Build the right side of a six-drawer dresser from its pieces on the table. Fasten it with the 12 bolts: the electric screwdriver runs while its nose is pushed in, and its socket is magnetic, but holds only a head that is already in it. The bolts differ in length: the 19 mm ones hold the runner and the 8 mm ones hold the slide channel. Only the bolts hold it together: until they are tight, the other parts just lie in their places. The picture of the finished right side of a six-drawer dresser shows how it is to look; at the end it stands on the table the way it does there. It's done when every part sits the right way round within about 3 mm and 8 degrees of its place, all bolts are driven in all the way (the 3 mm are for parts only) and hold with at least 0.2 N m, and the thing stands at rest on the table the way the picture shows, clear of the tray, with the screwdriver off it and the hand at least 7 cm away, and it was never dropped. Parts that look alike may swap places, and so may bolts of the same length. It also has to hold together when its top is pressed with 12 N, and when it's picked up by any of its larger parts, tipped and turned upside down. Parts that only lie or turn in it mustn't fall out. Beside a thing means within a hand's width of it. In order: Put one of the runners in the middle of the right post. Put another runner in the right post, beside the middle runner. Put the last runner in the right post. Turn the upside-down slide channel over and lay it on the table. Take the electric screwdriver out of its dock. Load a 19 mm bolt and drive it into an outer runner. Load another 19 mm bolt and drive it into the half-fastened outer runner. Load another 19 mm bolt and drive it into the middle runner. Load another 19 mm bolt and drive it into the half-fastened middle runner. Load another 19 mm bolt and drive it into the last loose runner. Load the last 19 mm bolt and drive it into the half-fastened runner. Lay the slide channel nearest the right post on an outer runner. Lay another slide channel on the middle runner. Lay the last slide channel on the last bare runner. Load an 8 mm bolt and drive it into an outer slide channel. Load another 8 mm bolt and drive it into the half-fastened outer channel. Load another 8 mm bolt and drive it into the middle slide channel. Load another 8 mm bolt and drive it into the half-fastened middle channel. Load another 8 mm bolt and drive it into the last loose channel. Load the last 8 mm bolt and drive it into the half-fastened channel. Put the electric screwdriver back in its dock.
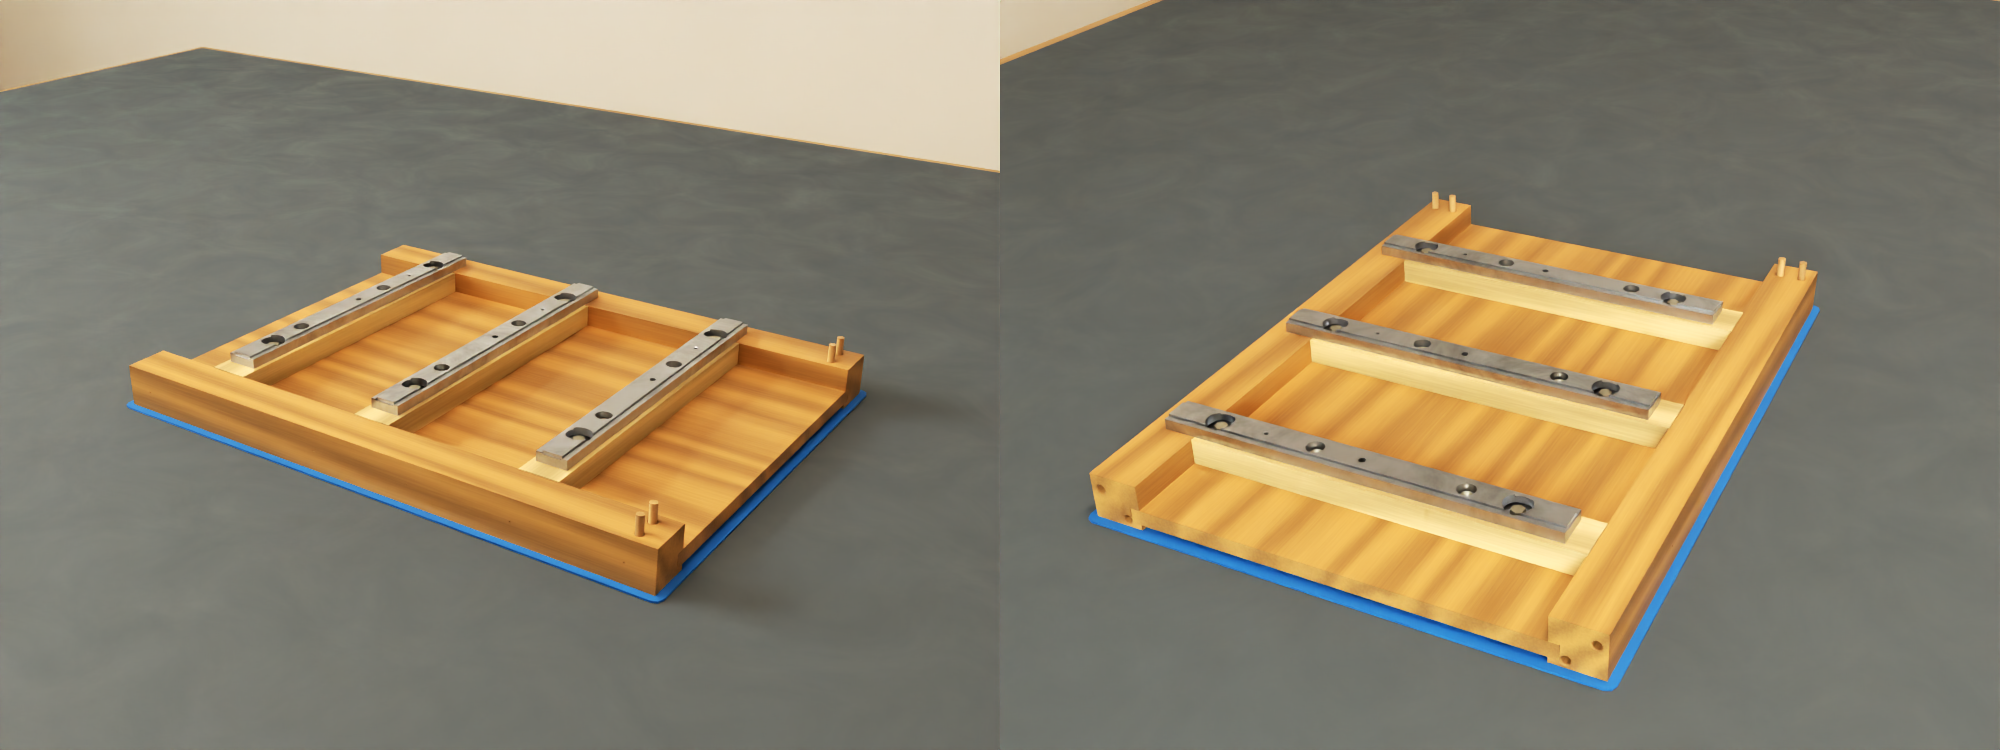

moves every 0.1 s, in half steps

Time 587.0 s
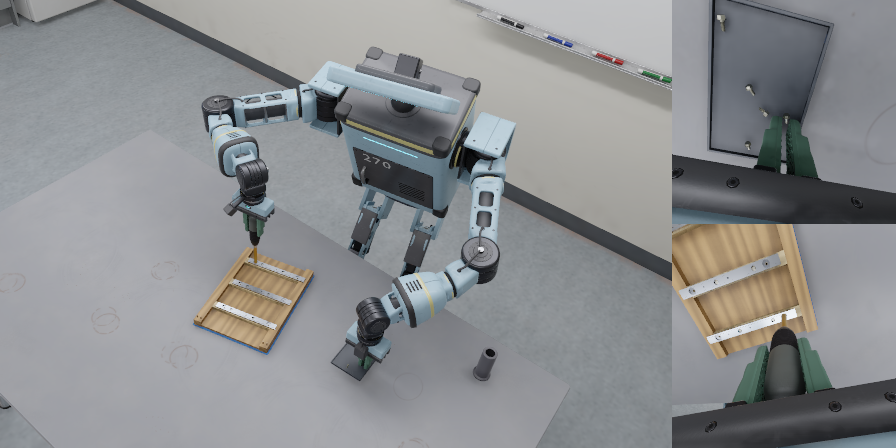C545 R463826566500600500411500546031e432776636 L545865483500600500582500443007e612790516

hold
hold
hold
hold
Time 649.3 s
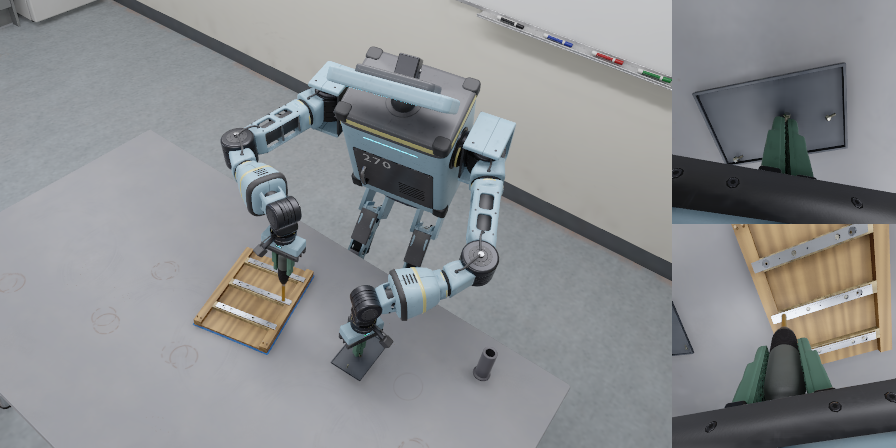C545 R486826531501600500411500546031e451777599 L540863492500600500415500448002e612794517

L495458505502512502500
L492462517503528506500
L487470527505546511500e517484492
L481482536504560517500
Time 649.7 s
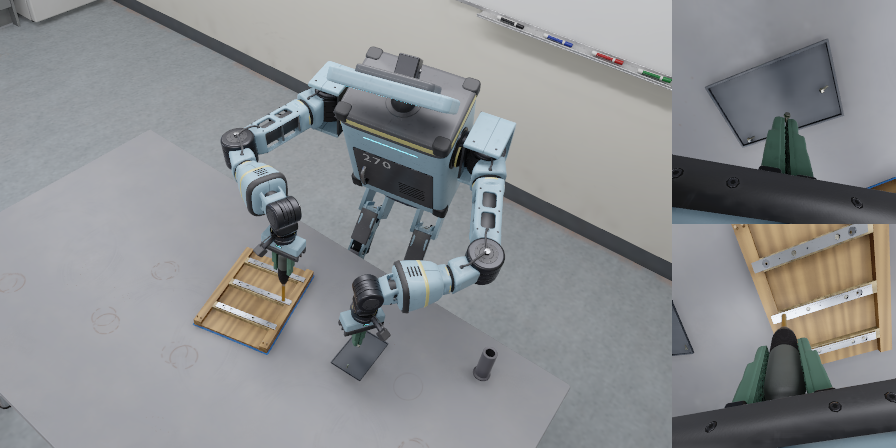C545 R487826531500600500411500546031e451777599 L538855495495600503406496467002e615790515

R500502500 L479488542504570521500
R500496500 L477488543501574522500
R500486500 L477490543499574522500
R500468500 L477490543495572524500
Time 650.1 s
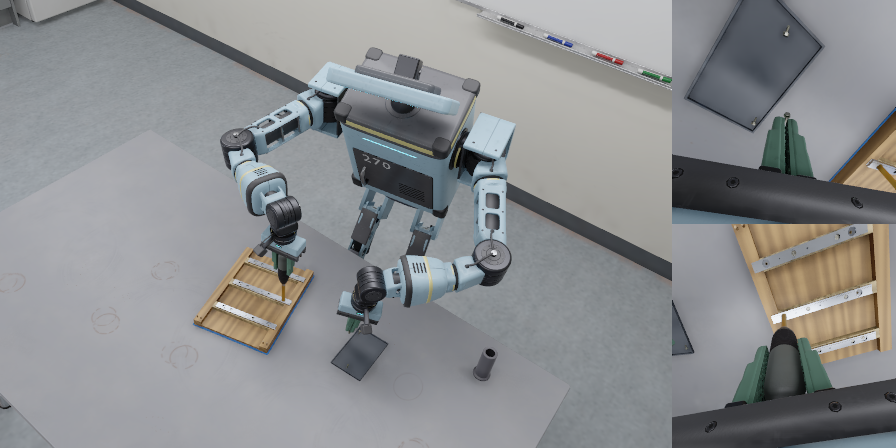C545 R486825531501600500411500546031e451777599 L533852505482598510404481521002e619791515

R502452502498500498500 L478488544493572527500
R505448511495500491500 L478488544490572529500
R506448519492500485500 L478490544488570529500
R508456531487500474500 L478490544486570529500
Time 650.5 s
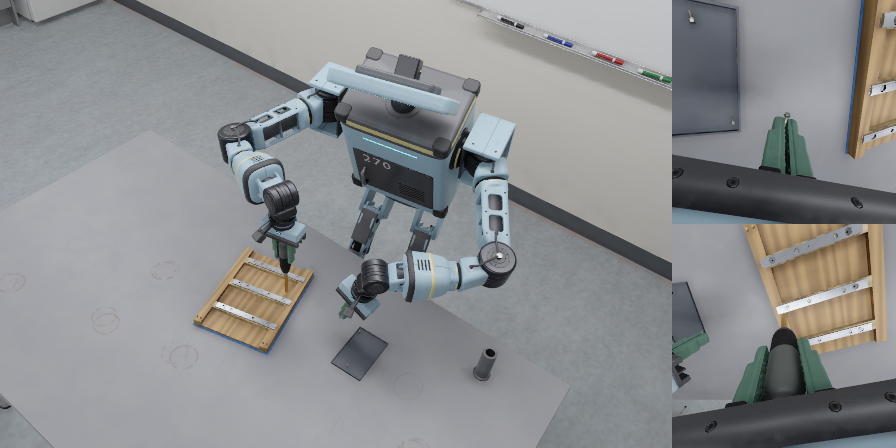C545 R487814533507600496412508546031e448774602 L529850514469594516435467569002e622793515

R511462540484500468500 L478490544484570530500
R513468542482500464500 L476488545482568532500e512506503
R517472542481500461500 L478486546480566534500
R519480541481500461500 L478486544477564536500
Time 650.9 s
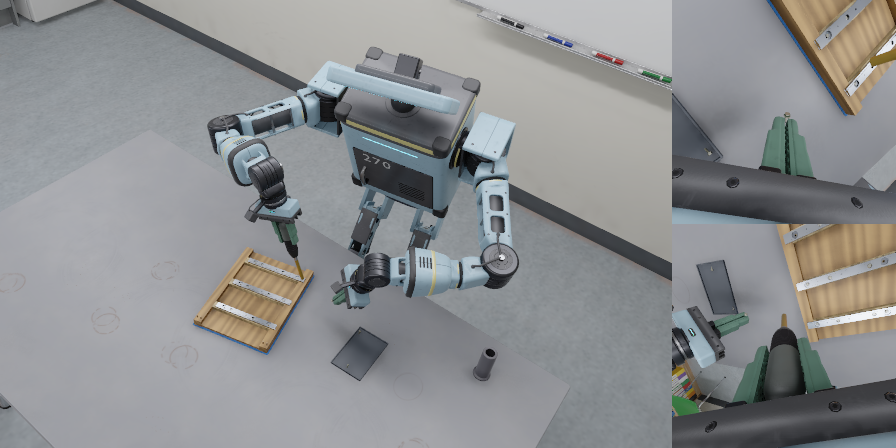C545 R490807542533593483418537543031e439778617 L524847524457587523487469594002e625795516

R520490535482500466500 L481488542476562535500
R522502521487500474500 L481488540474558535500
R523514509494500483500 L481490536474552533500
R518520500497500492500 L486494529481540526500
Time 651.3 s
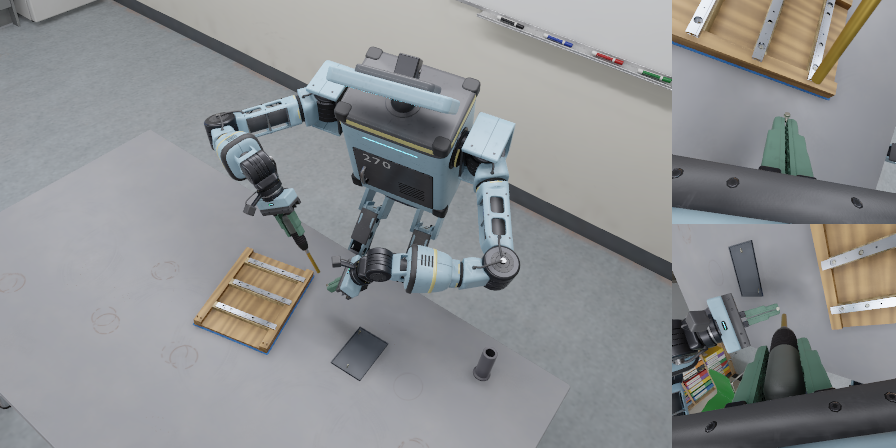C545 R495807547550583474427556539031e435784627 L520845533446579528535491593002e626799517

R512516497 L492494519488526517500
R506508499 L497496508495512509500
hold
L500500500500500500500
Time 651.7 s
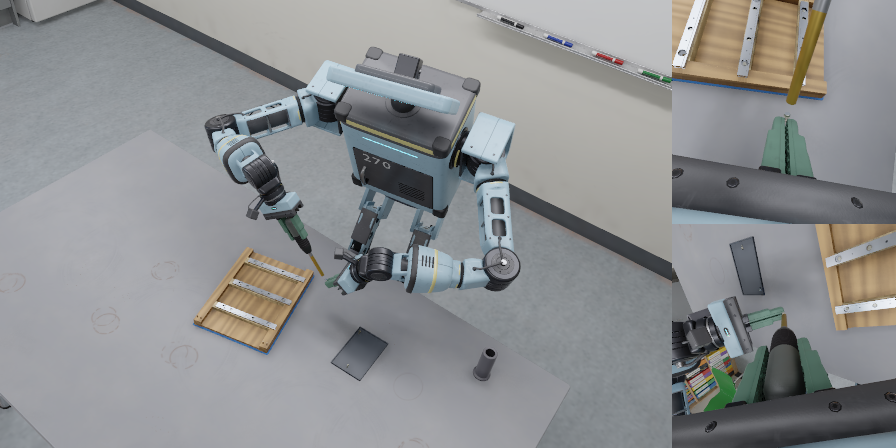C545 R497810546551582473428557538031e435786627 L519844535443576530547500588002e627800518

hold
hold
hold
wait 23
R500500500
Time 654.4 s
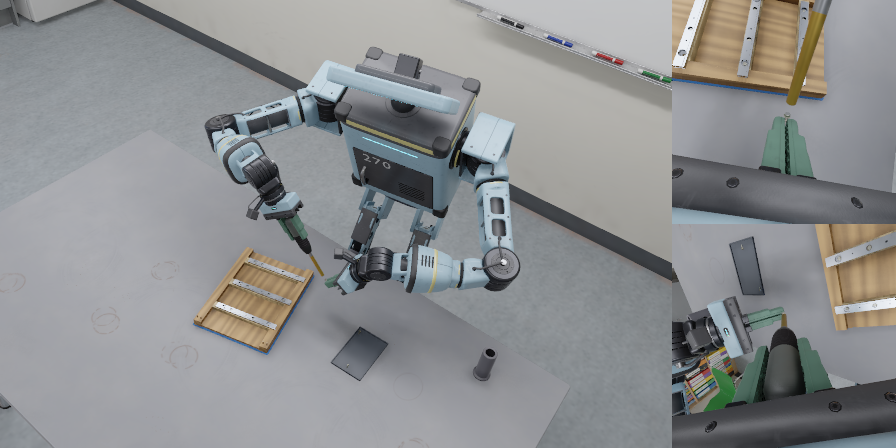C545 R497810546551582473428557538031e435786627 L518844535443576530547500588002e627800518

R504506499
R511512495
R510508497
R504502499
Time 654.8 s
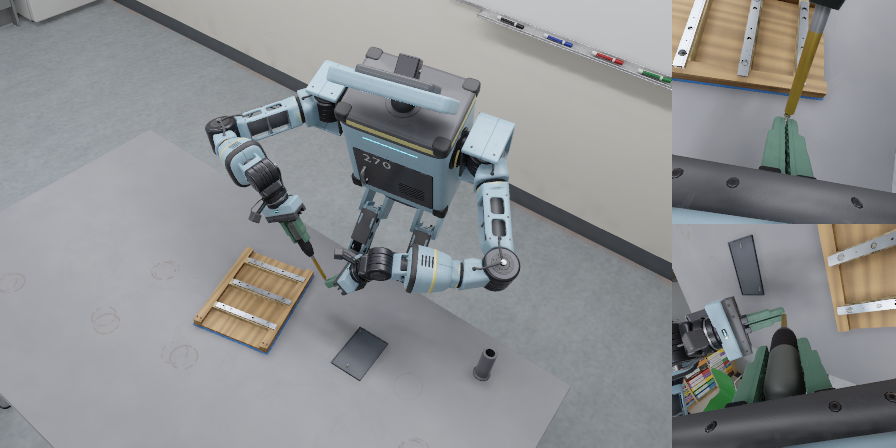C545 R498812546551582474428557538031e436787626 L518844535443576530547500588002e627800518

R500500500
R500500500
R500500498
R502500498
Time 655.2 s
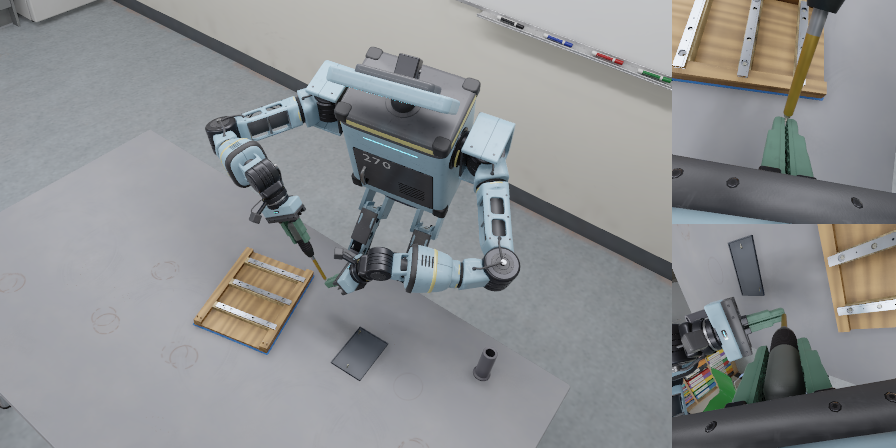C545 R498812545551582473428557538031e436787626 L518844535443576530547500588002e627800518

hold
R500500500498498500500
R500502498496492501500
R500502498492488503500
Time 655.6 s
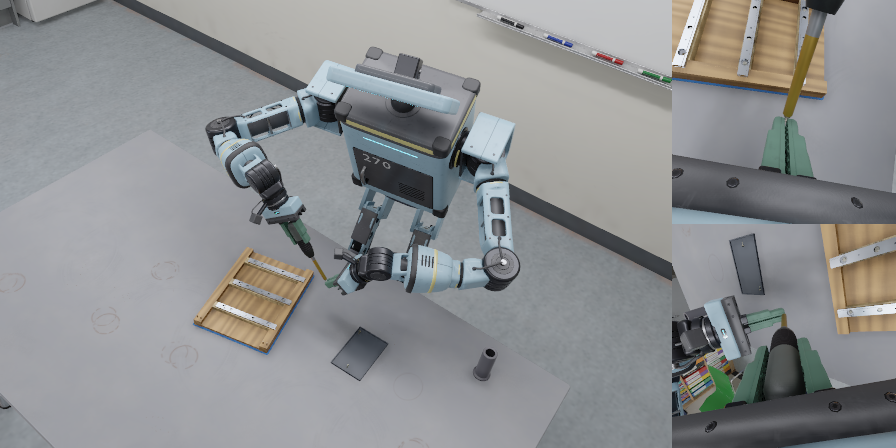C545 R498813545551582474426557534031e436787626 L518844535443577530547500588002e627800518

R502500498487480506500
R504498499483472508500 L500498502
R506498501479468509500e498496498
R506500503476464511500
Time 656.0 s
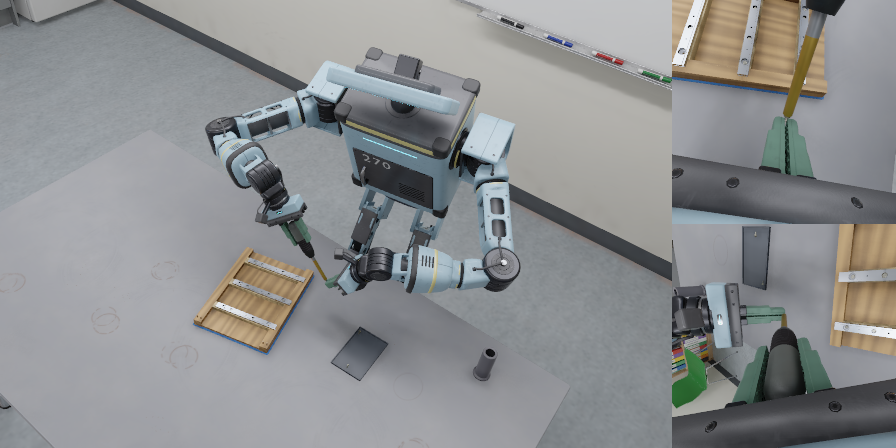C545 R499813545550582474417554509031e436787625 L519844535443577530547500588002e627800518

R502500502474460511500
R500502502472456511500
R498504500472454513500
R498502498470452514500
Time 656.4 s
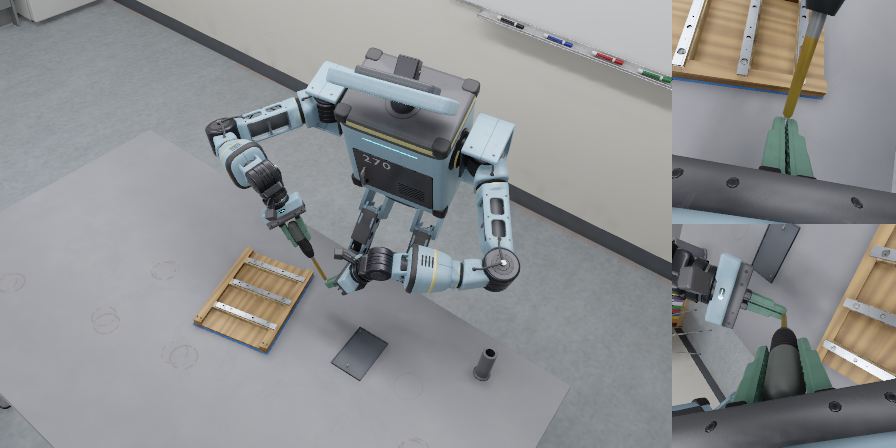C545 R499813545551582474415544470031e436788626 L518844536443577530547500588002e627800518

R500500496470450516500
R502498496468450516500
R504496499468448516500
R506496499466448516500
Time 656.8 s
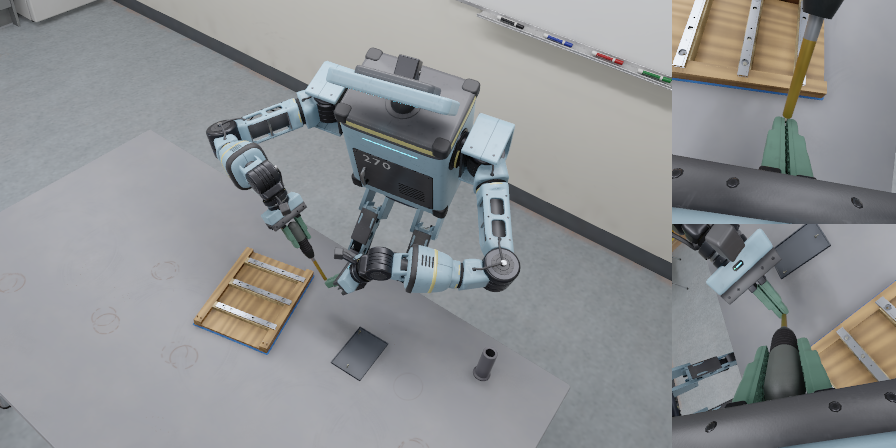C545 R499812545551582474431521431031e437789625 L519844535443577530546500589002e627800518

R506498503464448516500
R503500504464446516500
R500500502466444516500e500500504
R500500500466444516500
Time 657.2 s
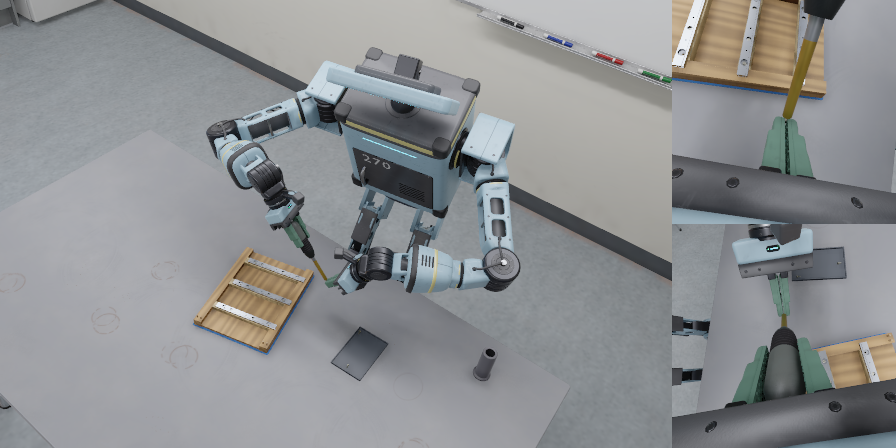C545 R499812545551582474465492407031e437790625 L519844536443576530547500588001e627800518

R500500500466444516500
R502500500468448516500
R502498500481468510500
R502498500492488503500
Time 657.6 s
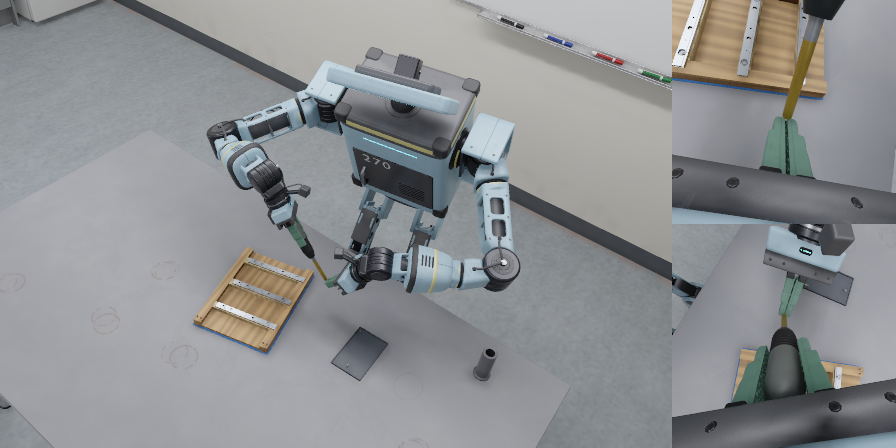C545 R499813546551582474496472404031e437790625 L519844536443576530547500588001e627800518

hold
R500500500500500498500
hold
hold
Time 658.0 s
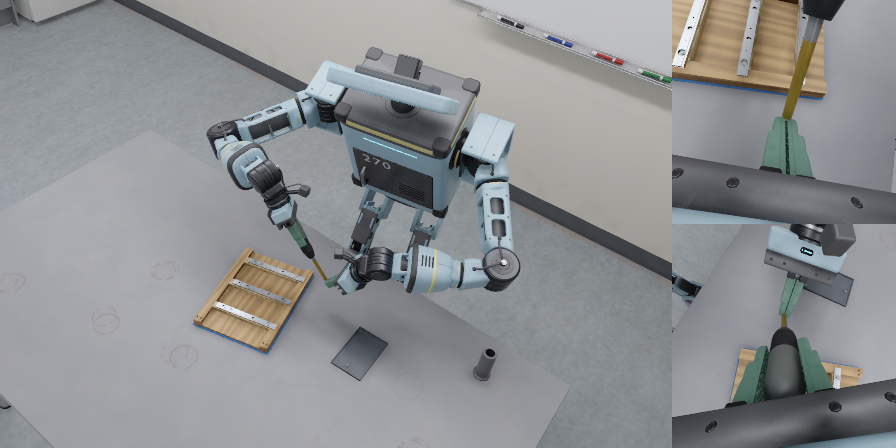C545 R499813546551582474496472404031e437790625 L519844536443576530547500588001e627800518

hold
hold
hold
hold
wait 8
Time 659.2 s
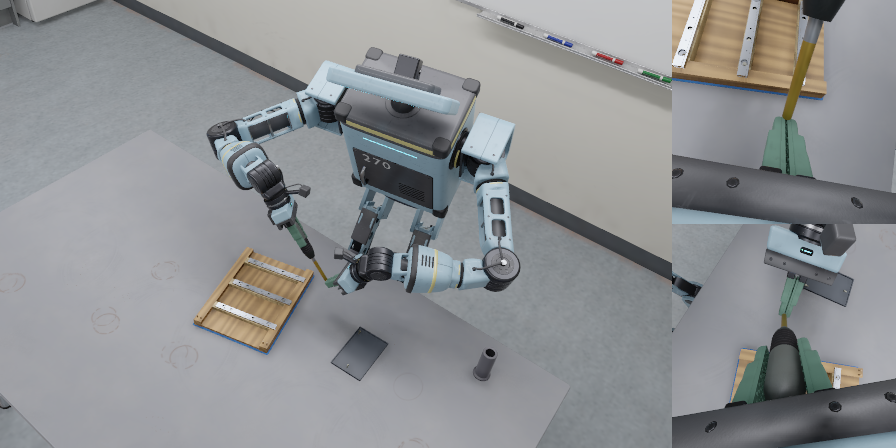C545 R499813546551582474496472404031e437790625 L519844536443576530547500588001e627800518

L500500500500500500514
L500500500500500500511
hold
hold
hold
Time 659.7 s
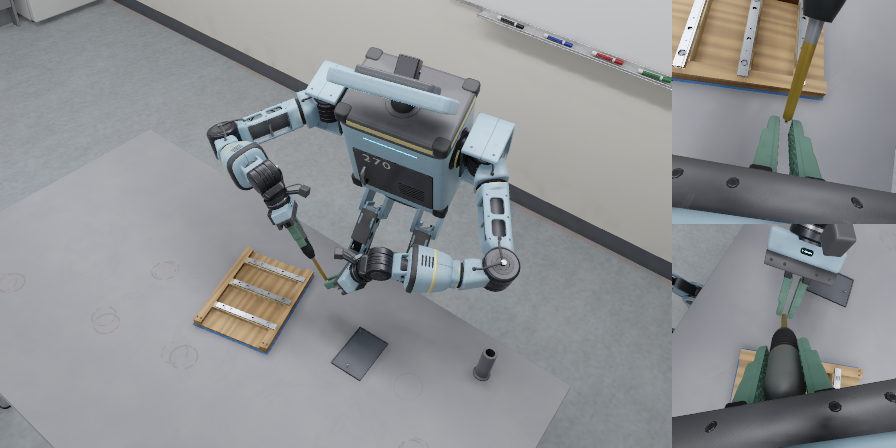C545 R500813546551582474496472404031e437791625 L518844536443576530547500588012e627800518

R498494502 L500502500
R494488503 L502504498
R487482504502504500500 L506508497498502500500
R483482504506508499500 L509512493496504500500
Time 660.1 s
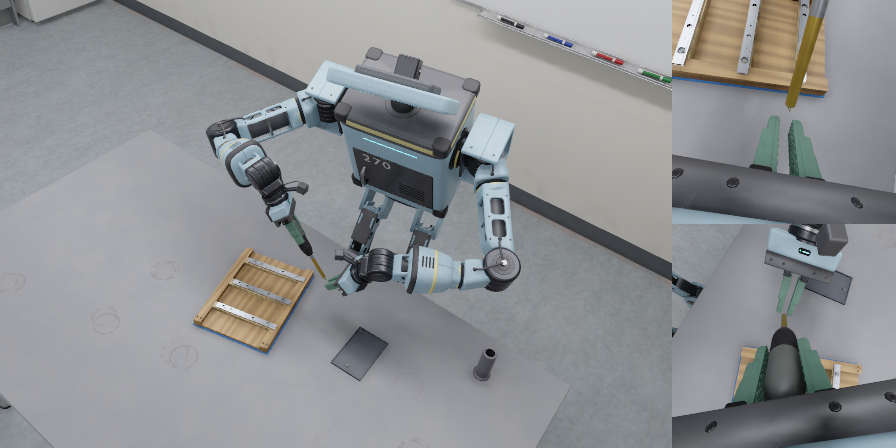C545 R498810546551582474494473404031e437789626 L519845535443577530548501588012e627800518

R471486503516522500500 L514514488488512499500
R460490501526538499500 L521516478478524499500
R452498500534552500500 L526516467466538498500
R446504499540562503500 L531518460460548497500
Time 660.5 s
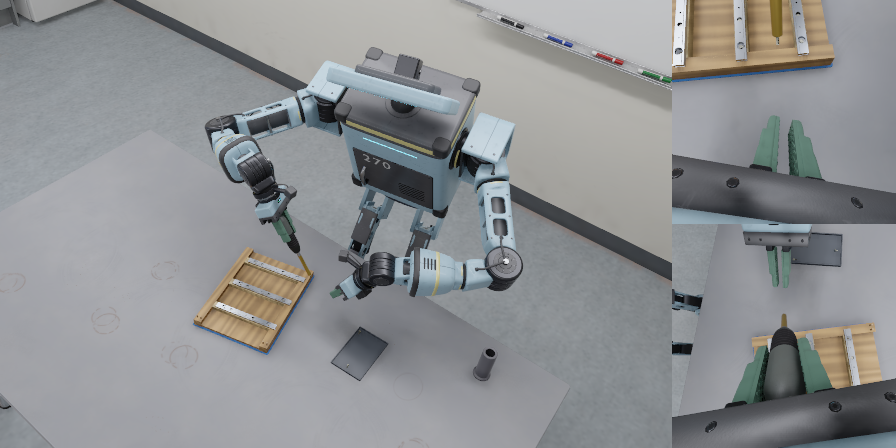C545 R488809546543588478463494407031e436786626 L524849529451583526566517573012e628799517

R444506497542568503500 L532518456458554495500e495472491
R446506495540572505500 L534518456459558493500
R446506495535572506500 L534516456461560491500
R444510495531572508500 L536520456465560490500
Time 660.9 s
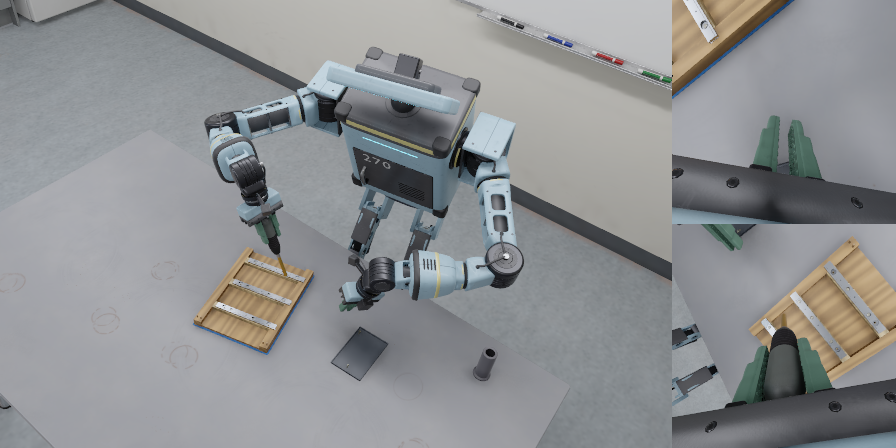C545 R476811545529595486420515441031e436781623 L532853519465592518591529530012e627794516

R444510495529574510500 L533518458467562490500
R446510495527576511500 L533516458469562488500
R446512497523576513500e501482490 L533514460471560486500
R446512497520576515500 L529514463477554487500
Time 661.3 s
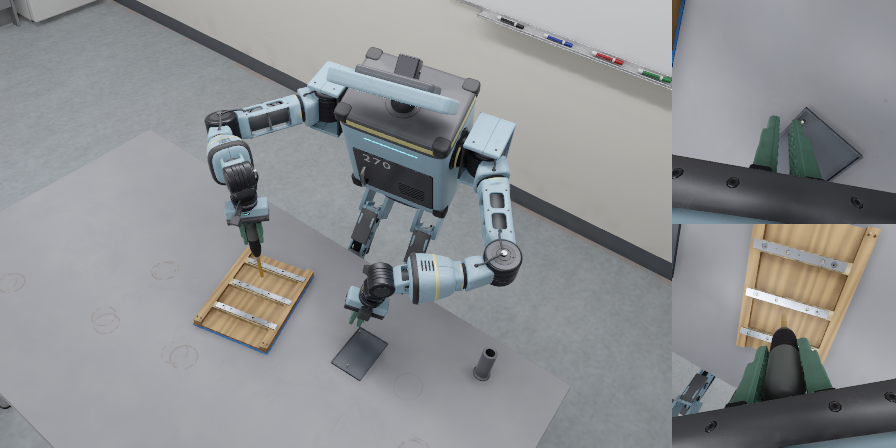C545 R464814545513599493401513498031e437778621 L539856510480598509596522480012e626790515

R448512498518574514500 L522510472485540490500
R454512496514568514500 L512504481489526495500
R466512498509550511500 L507504493494514497500
R478506499505532509500
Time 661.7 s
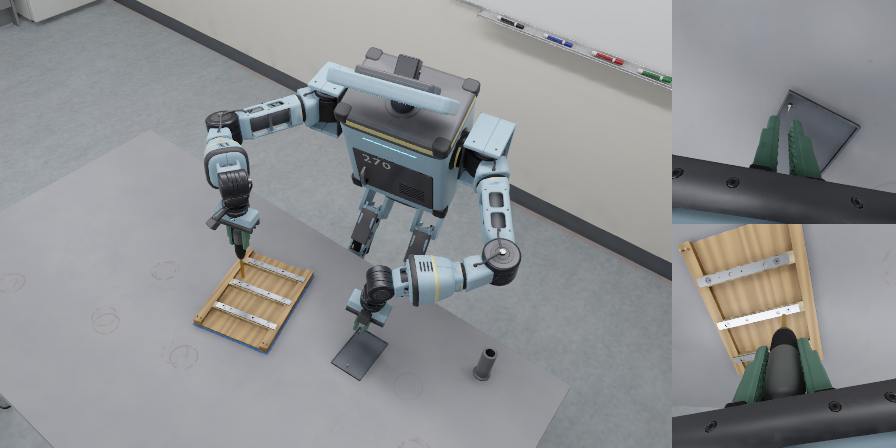C545 R455817544502600499409502542031e438776618 L541857507485599506591516463012e625789514

R490502501501516504500
L500500500
R500498500500500500500
R500498500
hold
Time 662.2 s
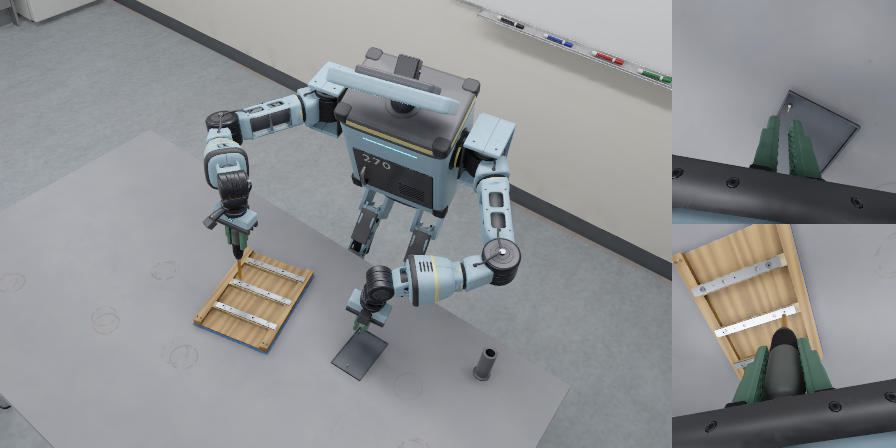C545 R454817544501600500411501546031e438776618 L541857507485599506591516463012e625789514

hold
hold
hold
hold
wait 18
